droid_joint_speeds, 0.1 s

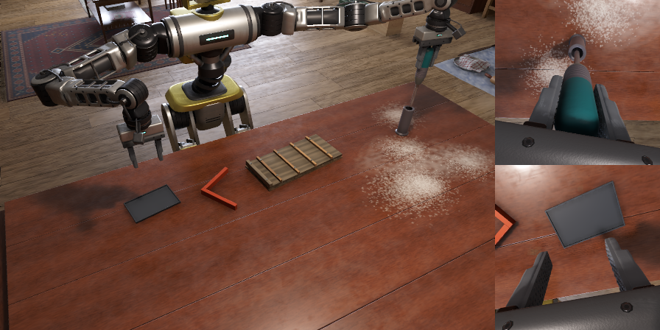R joints 58 74 -52 121 86 -100 44, 359 -321 183, 0 1 -100, 0 -100 -1, 60. L joints 84 71 -51 53 67 -114 -34, 399 621 286, 0 0 -100, -18 -98 0, 34. Torso joints 389. Base. Camera 1241 -427 880, -69 32 -65, 43 90 -1

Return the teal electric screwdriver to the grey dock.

[0.00, 0.00, 0.00, 0.00, 0.00, 0.00, 0.00, 0.46, -0.18, 0.07, 0.02, 0.09, 0.11, 0.11, 0.05, 1.00, 0.000, 0.000, 0.000, 0.00]
